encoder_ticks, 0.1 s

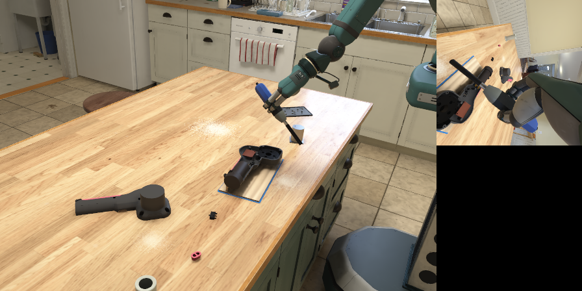R joints -46 34 114 -19 -50, 487 422 222, 59 -5 -81, 10 99 1, 22, tips 16 27 124, 24 64 125, 7 63 124. Torso joints 698. Base. Camera 85 1429 653, 44 -76 -47, -85 -52 4
1522,2440,3343,1837,1478,22,16,27,124,24,64,125,7,63,124,698,0,0,2048

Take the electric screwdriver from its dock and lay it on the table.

1544,2417,3336,1873,1494,7,17,54,115,22,49,119,6,51,118,698,0,0,2048
